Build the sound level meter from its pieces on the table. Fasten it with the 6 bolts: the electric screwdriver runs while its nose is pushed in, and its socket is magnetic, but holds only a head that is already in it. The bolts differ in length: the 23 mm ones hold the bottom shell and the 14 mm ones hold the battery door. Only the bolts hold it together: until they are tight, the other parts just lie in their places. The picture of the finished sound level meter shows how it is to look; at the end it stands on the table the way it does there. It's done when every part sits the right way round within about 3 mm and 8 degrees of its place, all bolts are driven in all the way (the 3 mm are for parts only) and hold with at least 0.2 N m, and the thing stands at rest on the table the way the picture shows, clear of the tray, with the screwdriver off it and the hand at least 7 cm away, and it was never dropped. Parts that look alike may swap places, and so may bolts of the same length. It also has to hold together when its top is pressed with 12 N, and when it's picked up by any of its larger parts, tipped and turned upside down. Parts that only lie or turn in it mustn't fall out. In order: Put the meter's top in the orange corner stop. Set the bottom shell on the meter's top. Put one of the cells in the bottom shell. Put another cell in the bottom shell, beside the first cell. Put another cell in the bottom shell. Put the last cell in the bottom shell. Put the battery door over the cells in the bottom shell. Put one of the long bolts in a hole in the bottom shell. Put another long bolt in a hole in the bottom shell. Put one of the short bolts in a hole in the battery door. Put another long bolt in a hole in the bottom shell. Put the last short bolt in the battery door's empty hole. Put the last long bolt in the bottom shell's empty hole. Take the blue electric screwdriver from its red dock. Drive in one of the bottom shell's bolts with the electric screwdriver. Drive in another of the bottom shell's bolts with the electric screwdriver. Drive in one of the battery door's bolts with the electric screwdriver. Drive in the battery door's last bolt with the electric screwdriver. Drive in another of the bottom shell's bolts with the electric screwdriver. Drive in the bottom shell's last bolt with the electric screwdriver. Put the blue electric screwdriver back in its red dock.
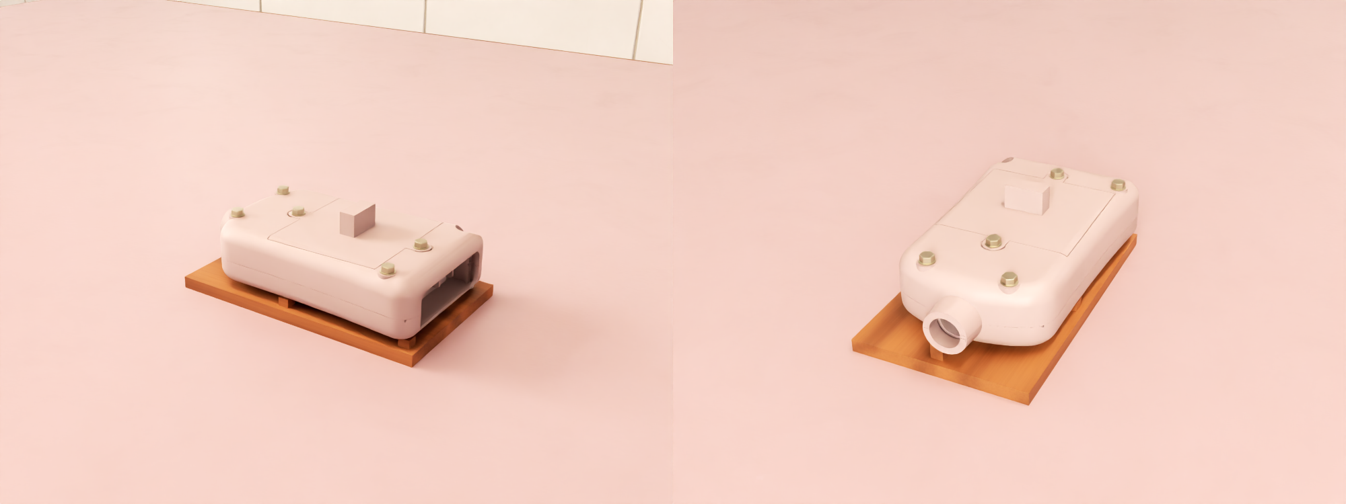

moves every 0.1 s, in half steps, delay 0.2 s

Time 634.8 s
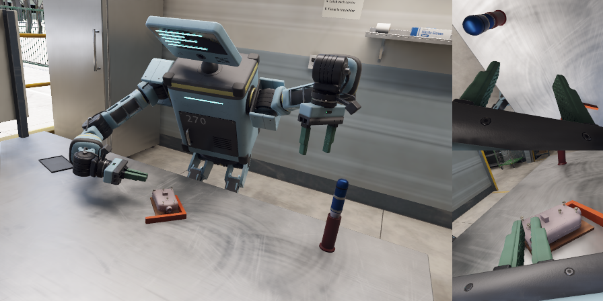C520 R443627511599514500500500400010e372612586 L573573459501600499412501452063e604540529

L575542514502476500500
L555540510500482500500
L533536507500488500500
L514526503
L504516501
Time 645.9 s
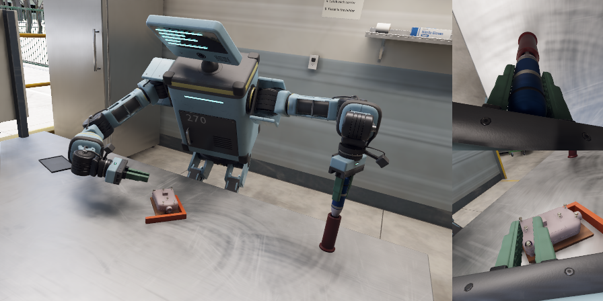C520 R448625506595526520521499402021e381604571 L594602463500600500426500433033e616555537

R533518489497478516500 L500414500
R527520500498490508500 L498414502
R518518504 L498424502e485468493
R510510502500500500504 L500442502
R506504501 L500460500
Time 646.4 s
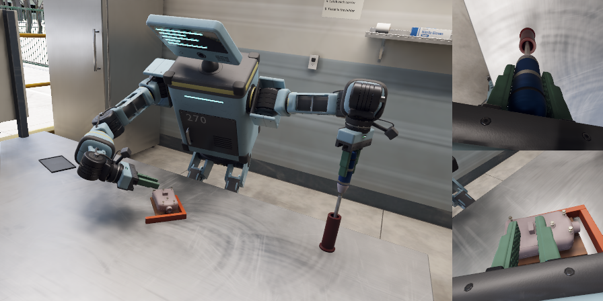C520 R455629503586537535537500407021e394599559 L593582463500600500426500433033e613548535

L500480498
R500500500500500500497 L500490498
R498500500
hold
hold
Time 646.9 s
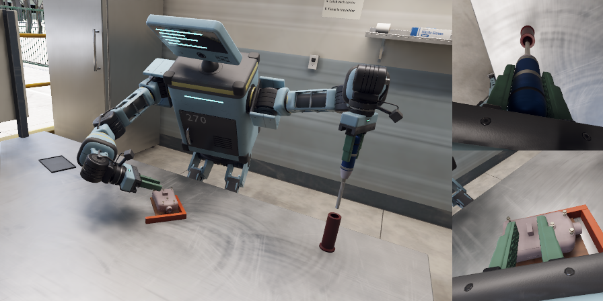C520 R456630503586537535538500407022e395599559 L594575463500600500426500433033e611546534

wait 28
R502502500
R505504503
R509508506
R515514507
R519518508
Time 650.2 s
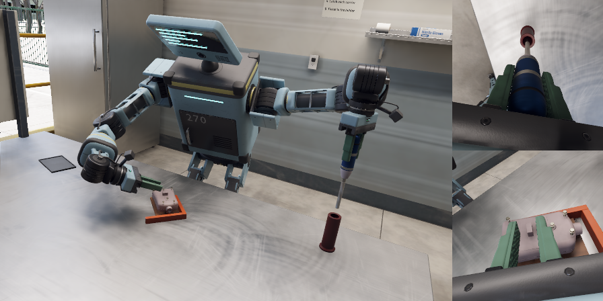C520 R457631503586537535538500407022e395600559 L594575463500600500426500433033e611546534

R521518509
R519516508498502500500
R513516507
R505514503
R502510500
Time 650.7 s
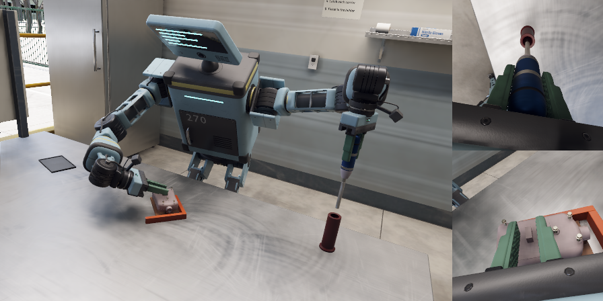C520 R462636506586537534537499407022e395603561 L594575463500600500426500433033e611546534

R502508500
hold
R500504502
hold
R498504500500500502478
hold
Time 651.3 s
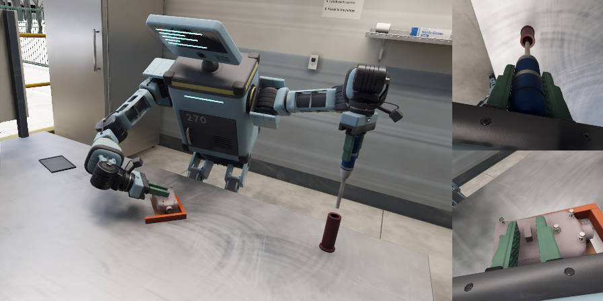C520 R463637506587537534537499407022e396604561 L594575463500600500426500433033e611546534

hold
R500506500
hold
hold
hold
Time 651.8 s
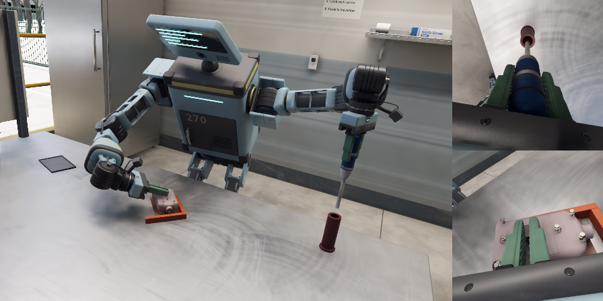C520 R463637506586537534537499407007e396604561 L594575463500600500426500433033e611546534

hold
hold
hold
hold
hold
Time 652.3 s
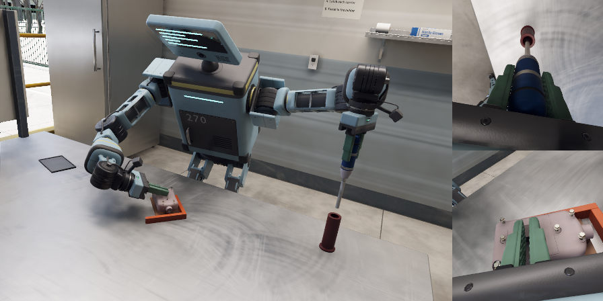C520 R463637506586537534537499407007e396604561 L594575463500600500426500433033e611546534

hold
hold
hold
hold
hold
hold
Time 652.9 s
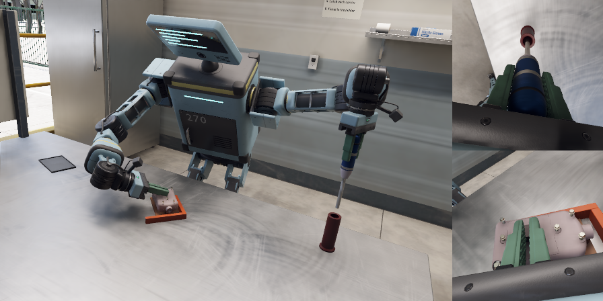C520 R463637506586537534537499407007e396604561 L594575463500600500426500433033e611546534

hold
hold
hold
hold
hold
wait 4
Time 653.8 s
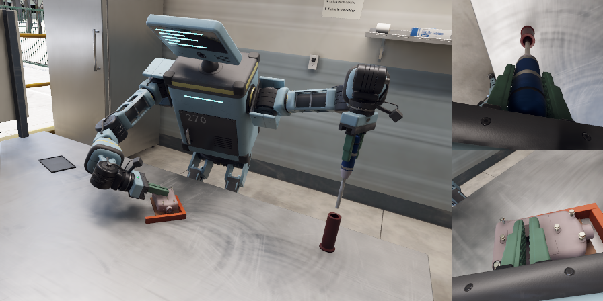C520 R463637506586537534537499407007e396604561 L594575463500600500426500433033e611546534

hold
hold
hold
hold
hold
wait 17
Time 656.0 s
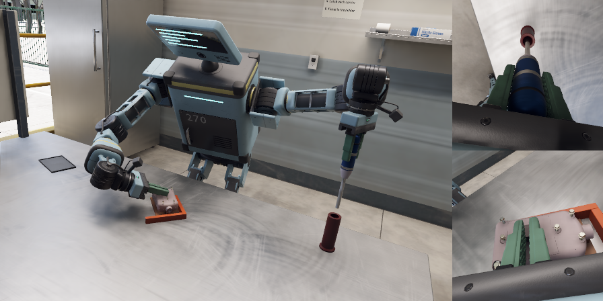C520 R463637506586537534537499407007e396604561 L594575463500600500426500433033e611546534

hold
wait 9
L496498501
L485498503500506500500
L470496506500514500500
L448490511500524500500
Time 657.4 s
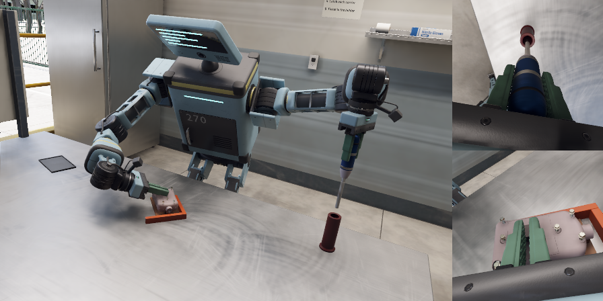C520 R463637506586537534537499407007e396604561 L592575463500600500425500434033e611546534

L427488517500534500500
L409488521500542502500e488486491
L402488526500546502500
L397486529500546500500
L397490529500546500500
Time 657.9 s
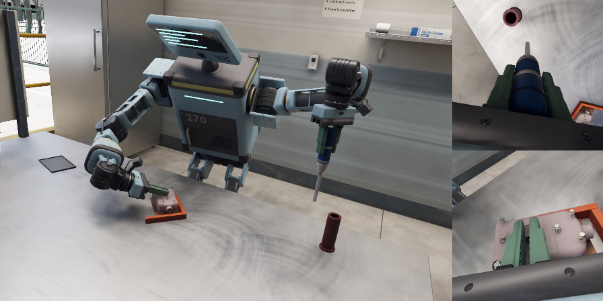C520 R463637506586537534537499407007e396604561 L572572468500600499407499462033e609544532

L397492529500544502500e469480481
L399494529500542502500
L401494532500542500500
L401498534500540500500e460480475
L402504538500538500500
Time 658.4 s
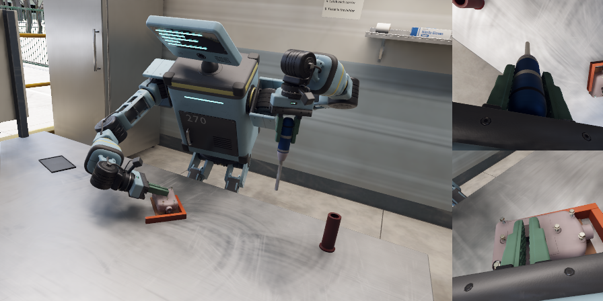C520 R463637506586537534537499407007e396604561 L541571478499600499400499507033e600539526

L403506540500534500500e456482478
L405510541502532500500
L405510543500532502500
L404512545500530500500e444484477
L406514547500528500500
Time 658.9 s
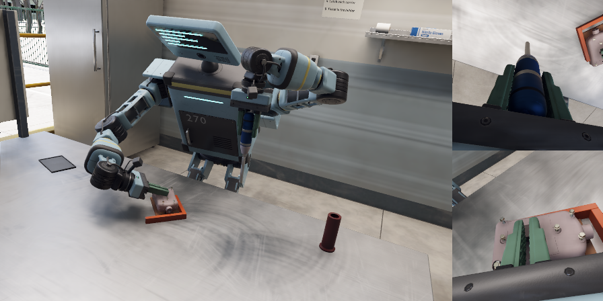C520 R463637506586537534537499407007e396604561 L515574489499600499408499538033e587535519

L407516549500526500500e437486480
L411520550500526500500
L413520551500524500500e430490483
L413520553502524500500
L412520555502522500500e421494489
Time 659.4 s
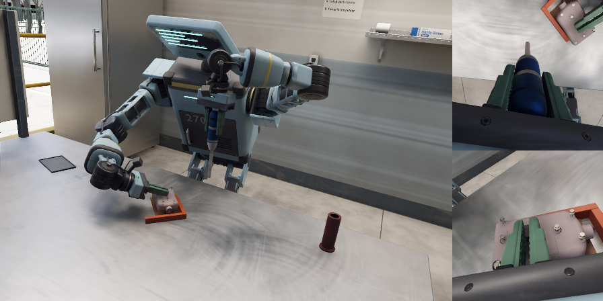C520 R463637506586537534537499407007e396604561 L490579503500600499420500560033e569532513

L415526553500520500500
L424528549500518500500
L436530539500516500500e435504496
L455534527500510500500
L474532517500506500500
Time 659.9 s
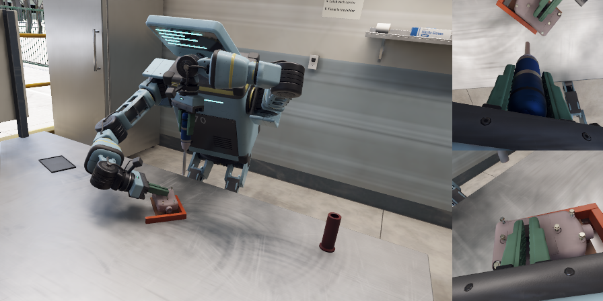C520 R463637506586537534537499407007e396604561 L469587516500600500431500573033e548532511

L489526506
L498516500
hold
hold
L500498500
